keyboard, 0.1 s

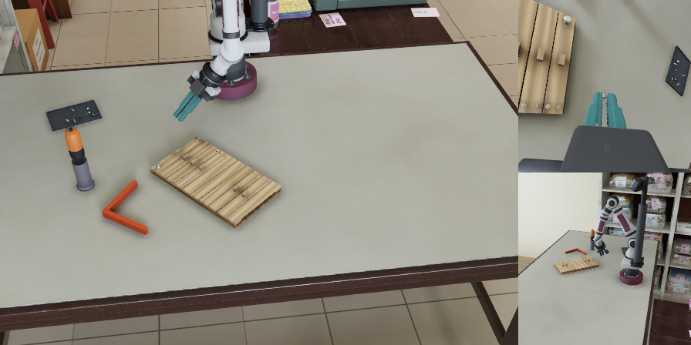R -226 1038 1374, -62 78 -10, -67 -46 58, 6. Camera 1130, 0 67 74, 100 1 0

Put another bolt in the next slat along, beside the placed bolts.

> d18 f3 s11 k6 e5 l1 x6
